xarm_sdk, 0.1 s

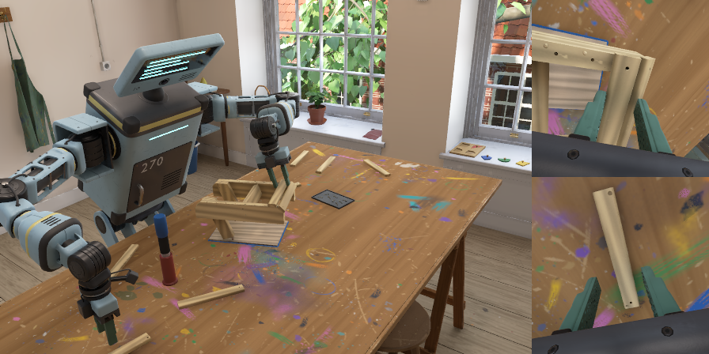R 489 -533 82, 0 0 -100, 98 -17 0, 50. L 461 218 183, 24 10 -97, 88 39 26, 35. Base. Camera 1383 -965 868, -59 70 -40, 78 62 -6
right.set_servo_cartesian([489.0, -532.9, 82.3, -179.8, 0.0, 80.0])
right.set_gripper_position(385)
left.set_servo_cartesian([460.8, 217.8, 182.8, 165.1, 0.0, 114.0])
left.set_gripper_position(269)
base.move(0.0, 0.0, 0.0)

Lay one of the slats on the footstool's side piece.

right.set_servo_cartesian([488.7, -533.0, 82.2, -179.8, 0.0, 79.9])
left.set_servo_cartesian([458.0, 216.0, 183.6, 165.1, 0.0, 113.9])
